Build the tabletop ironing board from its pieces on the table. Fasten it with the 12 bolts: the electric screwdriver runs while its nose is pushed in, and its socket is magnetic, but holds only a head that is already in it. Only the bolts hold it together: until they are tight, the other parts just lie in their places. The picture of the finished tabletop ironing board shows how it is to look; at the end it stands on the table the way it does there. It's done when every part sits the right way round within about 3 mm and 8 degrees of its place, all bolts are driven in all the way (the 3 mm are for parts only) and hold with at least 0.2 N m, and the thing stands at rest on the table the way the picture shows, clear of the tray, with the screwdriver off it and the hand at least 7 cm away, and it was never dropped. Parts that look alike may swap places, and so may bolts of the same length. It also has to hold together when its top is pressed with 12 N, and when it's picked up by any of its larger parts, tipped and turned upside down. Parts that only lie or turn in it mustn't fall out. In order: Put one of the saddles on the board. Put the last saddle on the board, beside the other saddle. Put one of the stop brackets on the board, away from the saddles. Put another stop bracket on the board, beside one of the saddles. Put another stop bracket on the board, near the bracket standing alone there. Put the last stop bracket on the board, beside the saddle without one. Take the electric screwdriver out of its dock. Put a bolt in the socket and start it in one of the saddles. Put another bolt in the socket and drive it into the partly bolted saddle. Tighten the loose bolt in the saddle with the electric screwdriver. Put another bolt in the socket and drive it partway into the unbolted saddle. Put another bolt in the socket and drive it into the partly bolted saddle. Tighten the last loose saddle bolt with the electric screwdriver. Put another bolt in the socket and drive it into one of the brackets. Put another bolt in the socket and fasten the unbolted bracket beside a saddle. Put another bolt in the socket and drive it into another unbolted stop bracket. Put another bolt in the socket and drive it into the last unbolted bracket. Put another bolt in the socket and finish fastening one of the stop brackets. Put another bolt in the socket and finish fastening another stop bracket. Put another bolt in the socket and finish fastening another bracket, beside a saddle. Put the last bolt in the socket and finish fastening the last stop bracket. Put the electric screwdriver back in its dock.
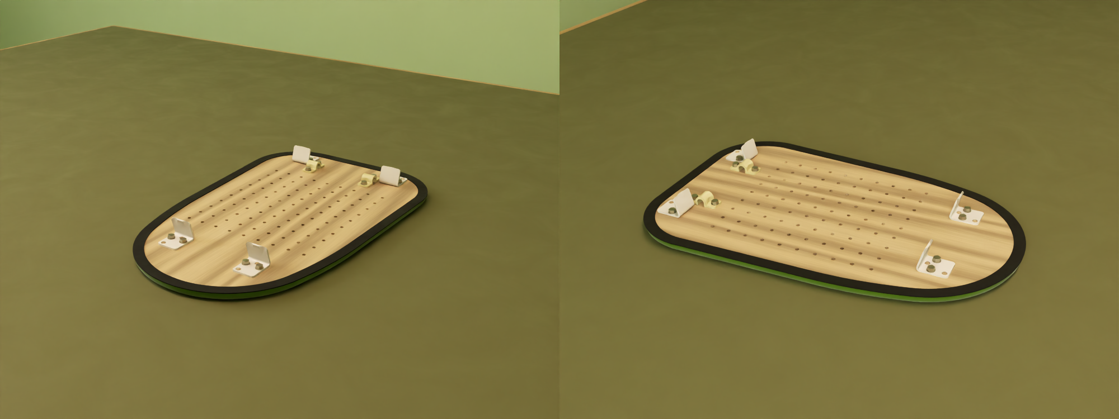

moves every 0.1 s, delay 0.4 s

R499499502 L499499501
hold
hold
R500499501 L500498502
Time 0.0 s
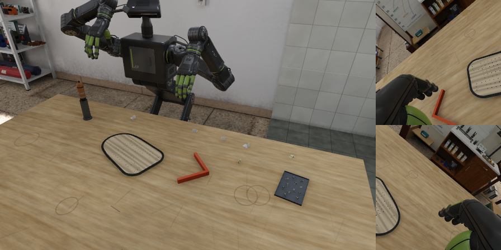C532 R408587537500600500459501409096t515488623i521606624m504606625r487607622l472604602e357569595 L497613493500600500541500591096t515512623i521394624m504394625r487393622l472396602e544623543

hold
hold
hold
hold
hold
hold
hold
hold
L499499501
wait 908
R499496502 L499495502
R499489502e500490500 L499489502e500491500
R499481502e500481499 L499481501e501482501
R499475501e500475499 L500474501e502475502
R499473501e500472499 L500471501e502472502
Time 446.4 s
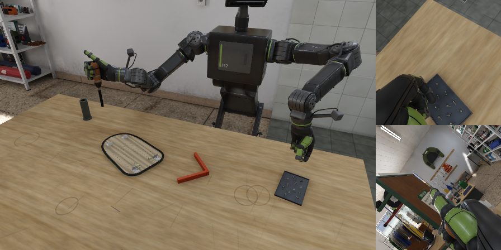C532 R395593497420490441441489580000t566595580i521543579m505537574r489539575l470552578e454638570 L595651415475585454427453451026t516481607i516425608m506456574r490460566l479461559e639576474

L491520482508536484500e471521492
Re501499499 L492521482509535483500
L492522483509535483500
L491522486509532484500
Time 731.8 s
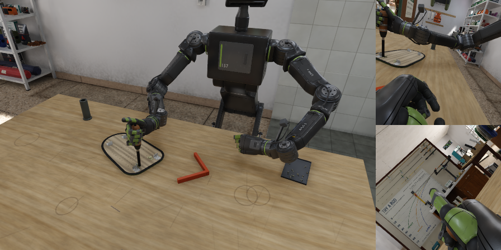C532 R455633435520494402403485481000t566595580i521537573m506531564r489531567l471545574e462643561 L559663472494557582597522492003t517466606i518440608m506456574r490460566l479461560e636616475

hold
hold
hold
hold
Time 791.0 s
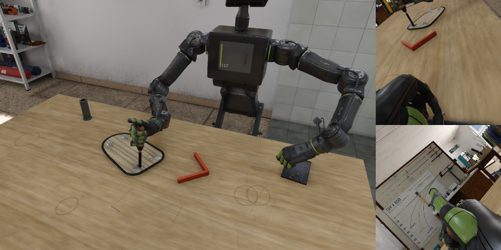C532 R461635434521498402405475480000t567594580i521535572m505531563r489530566l471544574e464644560 L594673449493593535600507500000t518460605i519446607m507456566r490459559l478459554e662605485

R513503500501499509500 L455483519523494509500
R512502500502500509500 L455483518523494509500
R508498500502500507500 L455486518523494509500t501498500e479515494
R503492501 L456489520523494509500
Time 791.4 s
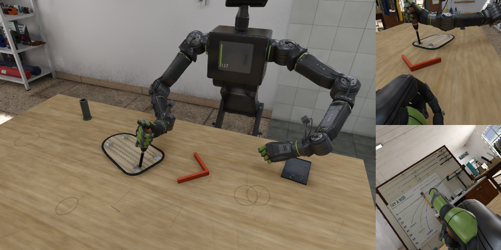C532 R467637433522504402410463478000t567595580i521536572m505531563r489530566l471544574e465645559 L574667458478574564598517513000t518460605i519446607m507456566r490459559l478459554e654610481

R500483503 L457490521523494508500
R502476505500499500500e492492500 L459488519522494508500
R511473512498499498500 L467489515517495507500
R523475521496498496500 L478491511511497505500
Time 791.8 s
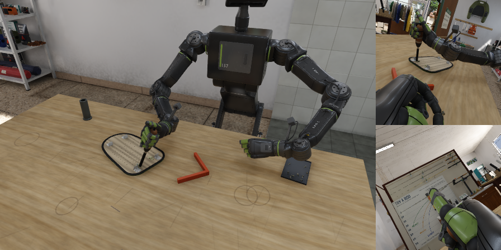C532 R471637433521507403413455478000t567595580i521535572m505531563r489530566l471544574e466645558 L554660466465545582594521528000t518459606i519446607m507456566r490459559l478459554e645617478

R532476526494497495500 L489494506506498502500
R537477528493497495500e503509508
R538477529493497495500
R537477529493496494500 L500499501
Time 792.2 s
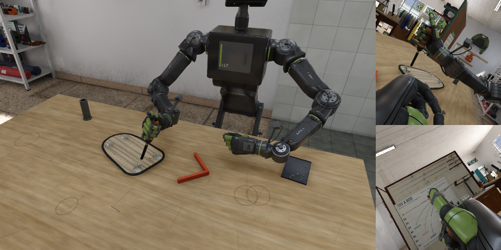C532 R475627437523503403412457478000t567595580i521535572m505531563r489530565l471544574e464644561 L540655473457519588589521540000t519459606i519446607m507456567r490459559l478459554e639624479

R536477529493496494500
R536478528493496495500
R536479528493496495500e513510501
R535479529493497494500
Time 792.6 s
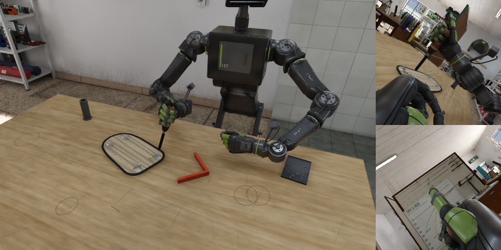C532 R492617449527491404410462478000t567595580i521535572m505531563r489530565l471544574e466648564 L539654474456517588589520541000t519459606i519446607m507456567r490459559l478459554e639625479

R534479531493497494500
R535481531493496494500 Lt500498499
R535480530492496495500e520511497
R535479530492497495500
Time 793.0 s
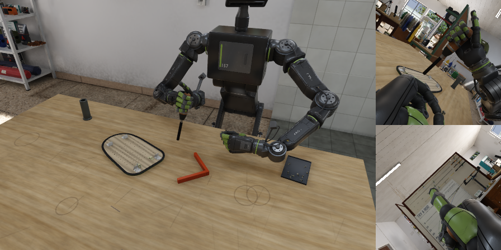C532 R507608461530479407408467477000t567595580i521535572m505531563r489530565l471544574e472653565 L539654474456517588589520541000t519459606i519446607m507456567r490459559l478459554e639625479

R535479530493497494500
R535479529493496494500i501500496e528509493 Li500502499
R535480528493496495500
R533481526493497495500 L500499501
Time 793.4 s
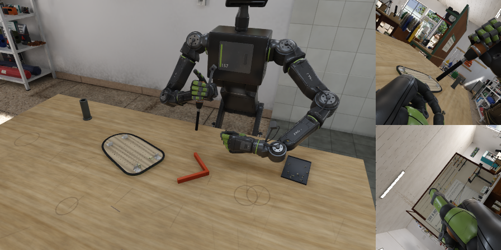C532 R523599473533466412407472476000t567595580i521535572m505531563r489530565l471544574e481659564 L539654474456517588589520541000t519459606i519446607m507456567r490459559l478459554e639625479

R526484521495498496500m500502496
R517487515497498497500
R508492508
hold
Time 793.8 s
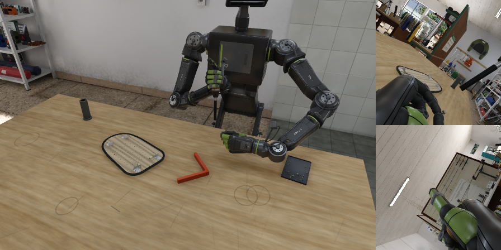C532 R538591485533455417406478474000t567595580i522535572m505530562r489530565l471544574e494663562 L539654474456517588589520541000t519459606i519446607m507456566r490459559l478459554e639625479

R500499501499500500500
hold
hold
hold
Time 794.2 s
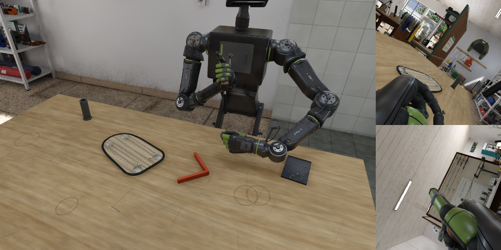C532 R543587489533451419406480474000t567595580i522535571m505530562r489530565l471544574e499664560 L539654474456517588589520541000t519459606i519446607m507456566r490459559l478459554e639625479

hold
hold
Lt499498499
hold
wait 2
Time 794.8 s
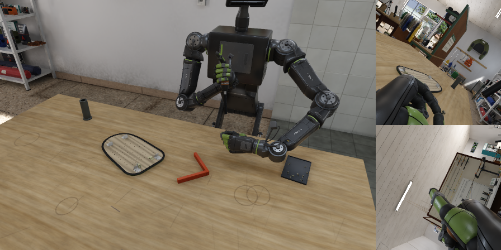C532 R543587488533451420406479474000t567595580i522535571m505530562r489530565l471544574e499664560 L539654474456517588589520541000t519459606i519446607m507456566r490459559l478459554e639625479

hold
hold
hold
hold
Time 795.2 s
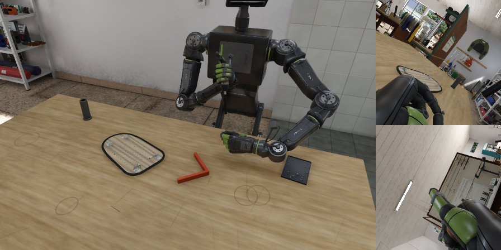C532 R543587488533451420406479474000t567595580i522535571m505530562r489530565l471544574e499664560 L539654474456517588589520541000t518459606i519446607m507456566r490459559l478459554e639625479

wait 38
Lt501498498
R499500501 L499499501500501500500
R499507498 L499499502499505497500
R500515494e493499503 L498498502499510494500
R501522491 L497498501498515491500t500498499
R501524489 L497499501498519490500
R500519491 L498499501498517491500
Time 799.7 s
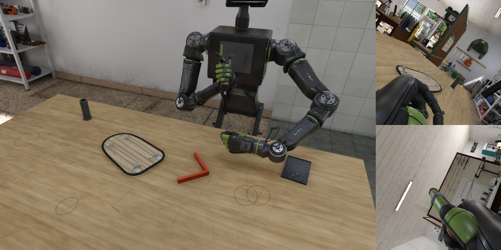C532 R543589488533451420406479474000t567595580i522535571m505530562r489530565l471544574e499664561 L539654474459518589591519538000t518459606i519446607m507456566r490459559l478459554e637624478

R500511495 L498499502498512493500
R501505499 L499498502499506496500
R500502500
hold
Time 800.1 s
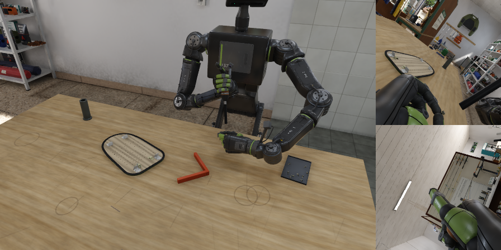C532 R543598483533450420406480474000t567595580i522535571m505530562r489530565l471544574e496664563 L539654474484524596599507515000t518459606i519446607m507456566r490459559l478459554e625619474

hold
hold
hold
hold
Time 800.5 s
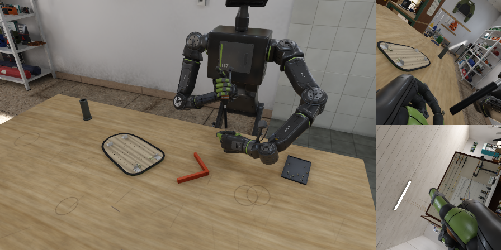C532 R543600482533451420406479474000t567595580i522535571m505530562r489530565l471544574e496664563 L539654474490525596599504510000t518459606i519446607m507456566r490459559l478459554e622618473

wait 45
R500499501
R499500499
R499500497
R498501497
R499501498
hold
hold
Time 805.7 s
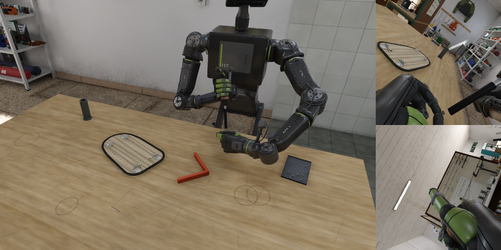C532 R543601481533451420406479474000t567595580i522535571m505530562r489530565l471544574e496664563 L539654474489525596599504510000t518459606i519446607m507456566r490459559l478459554e622618473

hold
hold
hold
hold
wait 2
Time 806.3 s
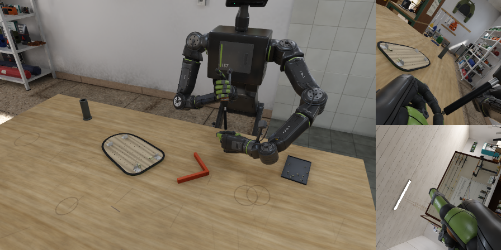C532 R543601481533451420406479474000t567595580i522535571m505530562r489530565l471544574e496664563 L539654474489525596599504510000t518459606i519446607m507456566r490459559l478459554e622618473

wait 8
Lt499498499
hold
hold
Lt500498499
hold
hold
hold
hold
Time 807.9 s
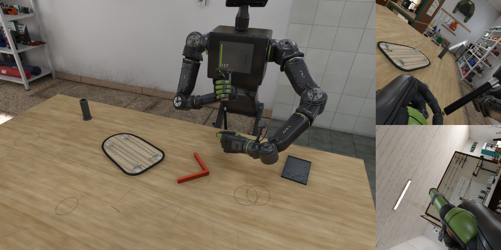C532 R543602481533451420406479474000t567595580i522535571m505530562r489530565l471544574e496664563 L539654474489525596599504510000t517459606i519446607m507456566r490459559l478459554e622618473

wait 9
Lt501498499
hold
hold
hold
hold
hold
hold
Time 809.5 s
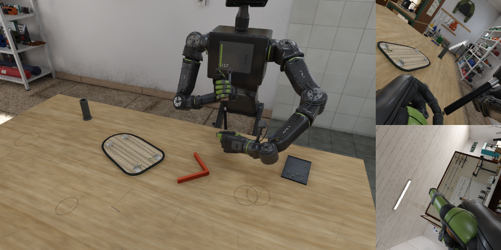C532 R543602481533451420406479474000t567595580i522535571m505530562r489530565l471544574e496664563 L539654474489525596599504510000t518459606i519446607m507456566r490459559l478459554e622618473

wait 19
R499499501
R499501500
R499502500
hold
hold
hold
hold
hold
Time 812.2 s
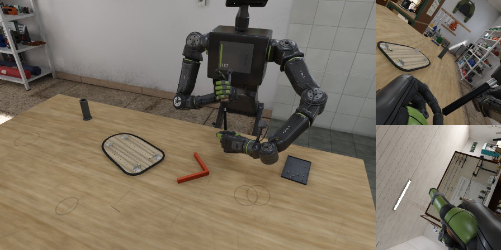C532 R543602480533451420406479474000t567595580i522535571m505530562r489530565l471544574e496664563 L539654474489525596599504510000t518459606i519446607m507456566r490459559l478459554e622618473

hold
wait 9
L500499501499497502500
L501499502499491505500
Ri500501496 L501499502499488505500
